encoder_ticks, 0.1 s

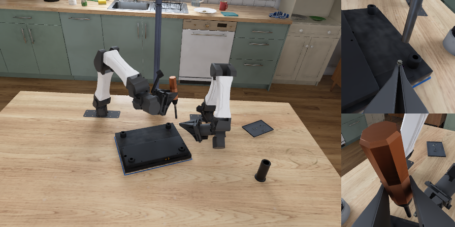R joints 42 20 85 62 19 95, 231 88 265, -58 76 -31, 76 64 14, 31. L joints -2 18 132 67 26 48, 248 139 96, -23 -91 -35, -97 26 -2, 1. Camera 1206 47 850, -81 3 -58, 0 100 5
2523,2276,3011,2755,2261,3130,31,2025,2256,3547,2813,2343,2597,1

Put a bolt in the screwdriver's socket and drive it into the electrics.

2523,2276,3011,2755,2261,3130,21,2045,2256,3554,2795,2330,2612,0
